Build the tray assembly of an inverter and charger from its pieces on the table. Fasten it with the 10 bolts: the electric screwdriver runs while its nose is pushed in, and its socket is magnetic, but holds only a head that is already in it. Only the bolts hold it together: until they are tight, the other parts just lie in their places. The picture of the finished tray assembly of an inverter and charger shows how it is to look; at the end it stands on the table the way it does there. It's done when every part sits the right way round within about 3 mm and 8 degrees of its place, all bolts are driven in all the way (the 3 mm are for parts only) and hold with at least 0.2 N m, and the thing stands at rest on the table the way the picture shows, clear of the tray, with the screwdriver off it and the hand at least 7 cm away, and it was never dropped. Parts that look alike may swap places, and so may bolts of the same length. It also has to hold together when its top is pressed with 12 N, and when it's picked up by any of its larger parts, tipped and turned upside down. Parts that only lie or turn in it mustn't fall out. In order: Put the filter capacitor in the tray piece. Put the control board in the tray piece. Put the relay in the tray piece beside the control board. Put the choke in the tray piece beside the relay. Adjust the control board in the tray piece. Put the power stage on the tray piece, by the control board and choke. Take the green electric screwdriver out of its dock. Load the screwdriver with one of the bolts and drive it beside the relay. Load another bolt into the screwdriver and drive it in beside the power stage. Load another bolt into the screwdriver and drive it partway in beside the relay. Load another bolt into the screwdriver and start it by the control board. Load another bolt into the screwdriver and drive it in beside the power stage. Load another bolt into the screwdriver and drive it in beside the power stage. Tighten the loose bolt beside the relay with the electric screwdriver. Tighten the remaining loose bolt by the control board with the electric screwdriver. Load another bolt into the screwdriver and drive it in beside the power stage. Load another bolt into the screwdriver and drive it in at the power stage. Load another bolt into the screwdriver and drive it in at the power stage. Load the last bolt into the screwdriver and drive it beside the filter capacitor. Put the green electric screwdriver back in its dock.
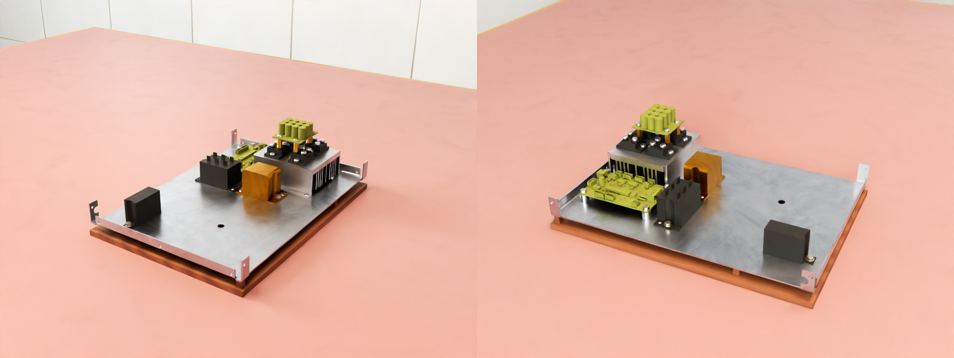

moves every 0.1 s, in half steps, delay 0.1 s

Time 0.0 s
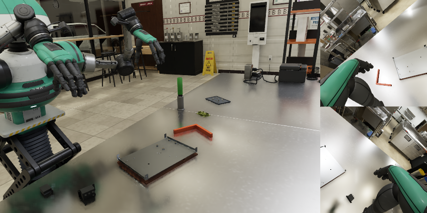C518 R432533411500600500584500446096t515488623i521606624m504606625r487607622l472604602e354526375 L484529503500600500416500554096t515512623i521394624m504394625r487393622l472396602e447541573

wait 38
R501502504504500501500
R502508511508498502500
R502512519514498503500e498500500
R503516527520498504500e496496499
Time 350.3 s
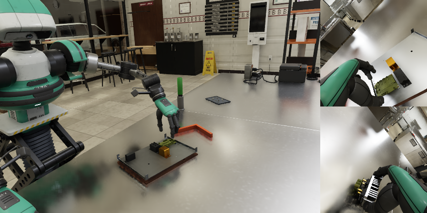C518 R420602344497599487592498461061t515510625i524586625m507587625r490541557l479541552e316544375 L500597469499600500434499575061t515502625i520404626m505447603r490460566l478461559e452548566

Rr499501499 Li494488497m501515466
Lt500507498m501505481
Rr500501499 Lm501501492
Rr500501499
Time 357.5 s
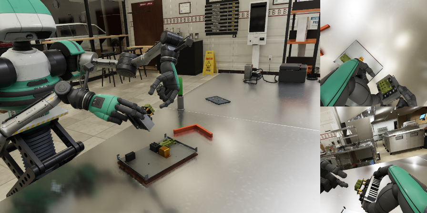C518 R476558421573559536557478421061t515510624i524586625m506586625r490543556l478542551e354567389 L493552434436548440449415486029t515483624i515423625m507456574r490459566l479461559e459536522

Rt504538491 L476518479
L475514481
L481512484
L484508487
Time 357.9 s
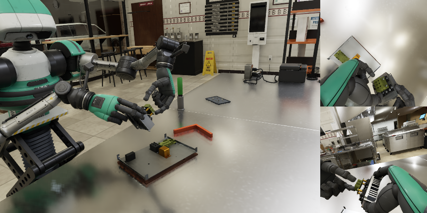C518 R476558421573559536557478421061t515510624i524586625m506586625r490543556l478542551e354567389 L488556429436547439450414487029t515483624i515423625m507456574r490459566l479461559e458539522

L489506492
L493504496
hold
hold
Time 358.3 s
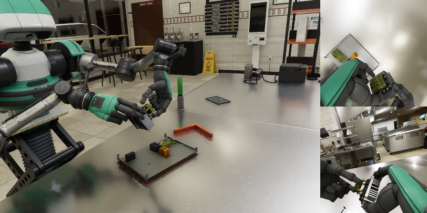C518 R476558421573559536557478421061t515510624i524586625m506586625r490543556l478542551e354567389 L486557428436547439450414486029t515483624i515423625m507456574r490459566l479461559e458540521

L500498500
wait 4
Lt500497500i500502500
Lt500494500i500504500
Li500504500
Lt500496500i500504500
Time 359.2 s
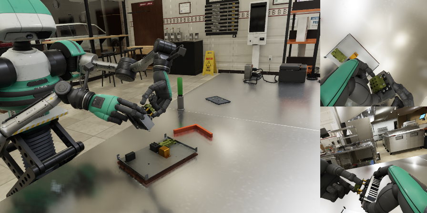C518 R476558421573559536557478421061t515510624i524586625m506586625r490543556l478542551e354567389 L486557428436547439450414487022t515478624i515427625m507456574r490459566l479461559e458540521

Lt500497500i500504500
Lt500497500i500504500
Lt500497500i500504500
Lt500500501i500499500
Lt500489498i501511498m500500499r500500499l500500499
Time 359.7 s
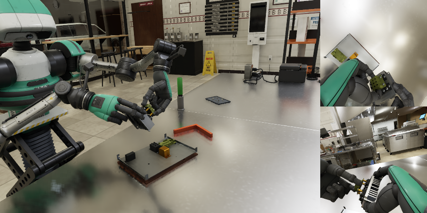C518 R476558421573559536557478421061t515510624i524586625m506586625r490543556l478542551e354567389 L486557428436547439450414487017t515475625i515430625m507456574r490459566l479461559e458540521

Lt502476492i503524492m500500497r500500497l500500497
Lt503465486i505534486
Lt504467486m500500497r500500497l501499497
Lt504466486i506535485m500500497r500500497
Lm500500497l501499498
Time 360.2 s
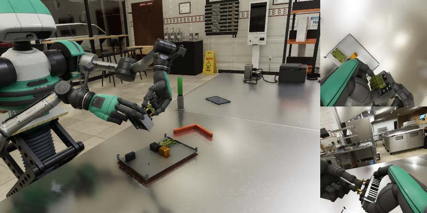C518 R476558421573559535557478421061t515510624i524586625m506586625r490543556l478542551e355567389 L486557428436547439450414486014t515473624i515432625m507456569r490459561l479460555e458540521

Ri498481498 Lm500500497r500500497l500500498
Lm500500497l500500498
Lm500500497r500499497l500500498
Lm500500497l500499498
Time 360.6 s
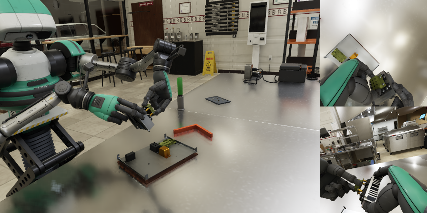C518 R476558421572559536557478421061t515510624i523586625m506586626r490543556l478542551e354567389 L486557428436547439450414487014t515473624i515432625m507456566r490459559l479460553e458540521

Lm500500497r500499498
Lm500499498r500499498
Ll500499499
Lr500499499
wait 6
Lt503466486
hold
hold
hold
hold
hold
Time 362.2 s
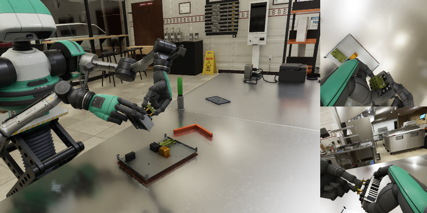C518 R476558421573559536557478421062t515509624i523586625m506586626r490543556l478542551e354567389 L486557428436547439450414487015t515473624i515432625m507455563r490457556l478458551e458540521

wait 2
Rt502531495i499484499m500484498
Rt501512499i500494500m500494499
Rt500499500i500501500m500501500
hold
Rt500499500i500502500m500502500
Rt501499500i500503500m500502500
Rt501496500i500505500m500505500r500499501l500500501
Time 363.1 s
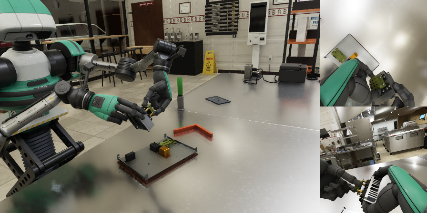C518 R476558421573559536557477421067t515506624i523589625m506589626r490543556l478542551e354567389 L486557428436547439450414486014t515473624i515432625m507455563r490457556l478458551e458540521

Rt501494500m500504500r500498503l500499501
R498498500t500495500m500503500r500497504l501498505
R493494496t500496500i501503500m500503500r500499506l500499503
R483488494r500499505l500499502
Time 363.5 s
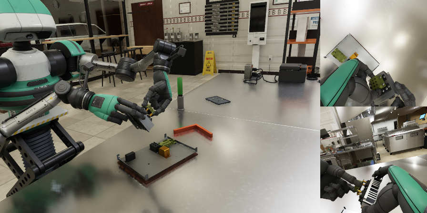C518 R475557420573559536557478421079t515500624i523594625m506594626r490540562l478540555e354567389 L486557428436547439450414486014t514473624i515432625m507455563r490457556l478458551e458540521

R472478488i501501500r500499503l500500502
R465472483498500500500r500500502
R458476475493496503500r500500502e461472470
R452486466484492507500l500500502
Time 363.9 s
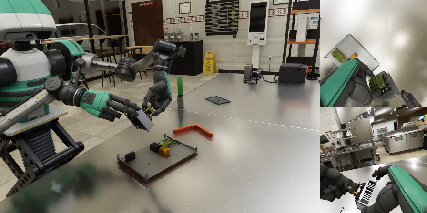C518 R469553417572560535558476422080t515499624i524594625m506595626r490540565l478540557e348564385 L486557428436547439450414486014t514473624i515432625m507455563r490457556l478458551e458540521

R450498453473486511500 L500494502499502496500
R452510445467480514500r500500501 L502488502498504489500
R451518439464476517500l501499502 L507478507498508479500
R450522437462474519500 L512472513498514469500
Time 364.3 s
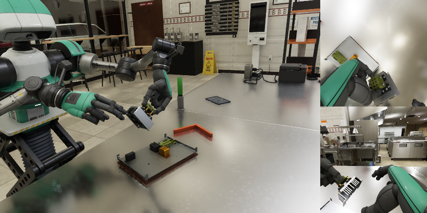C518 R458555406562573529569466437080t515499624i524594625m506595626r490540566l478539559e335555377 L487555428438551441443418489014t514473624i515432625m507455563r490457556l478458551e458539522

R450522435461472521500 L514472519498520461500
R448522436463470521500 L518476522498524459500
R447524438465468521500 L521482527499526457500
R449522439467466524500 L523488529500528457500t505466486
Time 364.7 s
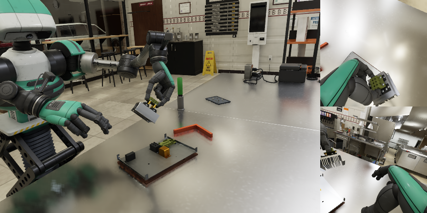C518 R446562390543589517587464467080t515499624i524594625m506595626r490540566l479539560e322544374 L492551434448570451419442502014t514473624i515432625m507455563r490457556l478458551e460537528

R451522439469466524500 L523496529502530460500
R453522441471466525500 L525502529502530460500
R454522446473468523500 L525510529504532462500
R459518451477470522500 L525514529504534462500
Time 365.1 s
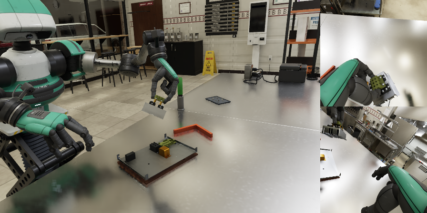C518 R436567377525597505597475495080t515499624i524594625m506595626r490540566l479539560e317538373 L497553441461585464408467521014t514473624i515432625m507455563r490457556l478458551e460537535

R469512463484478517500 L523520529506536462500e500502539
R480508476490486510500 L523528529507536465500
R490504490495492505500 L523536529511536467500
R496502497 L523544529513538468500
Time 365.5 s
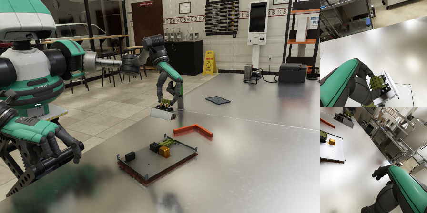C518 R432568373518598501598482505080t515499624i524594625m506595626r490540566l479539560e316537373 L503560447476595479411488544014t514473624i515432625m507455563r490457556l478458551e460538542

L523550527512538470500
L522560525511536474500
L516564522511532478500
L511562516510526482500
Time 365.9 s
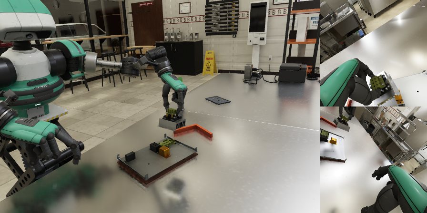C518 R432568373518598501598482505080t515499624i524594625m506595626r490540566l479539560e317537373 L507573453490599492424498565014t514473624i515432625m507455563r490457556l478458551e459542548

L508556512509520486500
L507552507506514489500
L505548507506512493500
L503546505506510493500e499508506
